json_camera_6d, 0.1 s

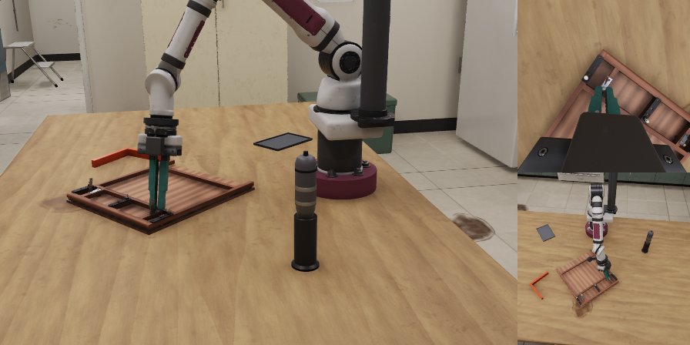R -206 61 1240, -6 100 8, -98 -7 17, 6. Camera 1254, -2 -95 -33
{"arm": {"position": [-0.206, 0.061, 1.240], "rotation": [-0.172, 0.068, -0.983, -0.983, -0.073, 0.167], "gripper": 0.006}}

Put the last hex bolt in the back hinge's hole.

{"arm": {"position": [-0.206, 0.060, 1.239], "rotation": [-0.171, 0.069, -0.983, -0.983, -0.073, 0.166], "gripper": 0.004}}
